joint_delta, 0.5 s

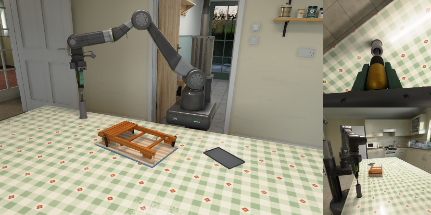R joints 61 51 49 0 80 -31, 318 -601 220, 0 1 -100, 50 86 1, 29. Torso joints 432. Base. Camera 1383 274 504, -90 -32 -31, -34 94 3

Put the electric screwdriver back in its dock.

R499534540500426501490 B500500500
